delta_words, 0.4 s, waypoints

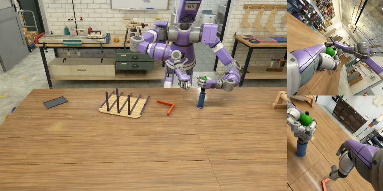R 274 628 1174, 0 100 0, 37 0 -93, 24, tips 16 19 106, 16 74 107, 7 43 75, -10 40 66. L 374 588 1247, -78 -2 63, 63 4 78, 0, tips 35 -65 102, 20 -39 66, 6 -38 66, -10 -36 59. Base. Camera 1547, 1 50 86, 100 -2 0

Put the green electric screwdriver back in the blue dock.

R right 0 close 1t500500500i500500500m500500500r500500500 L down 4 tipaway 0t500499499i500492492m499492494r499492494 B500500500
